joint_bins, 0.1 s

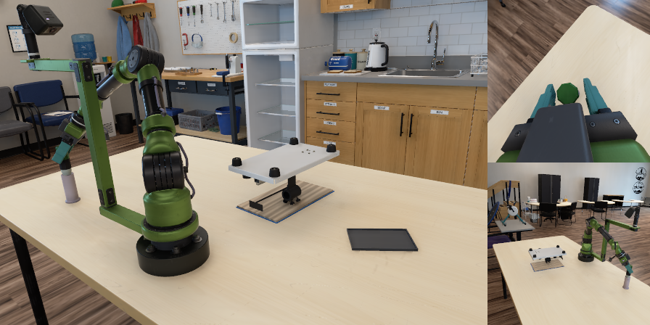R joints -52 39 36 84 2 50 -84, 16 557 920, -46 41 -79, 66 75 0, 56. Camera -481 -666 1258, 71 63 -32, 65 -76 -6

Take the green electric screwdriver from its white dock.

127 129 128 128 128 126 128 153
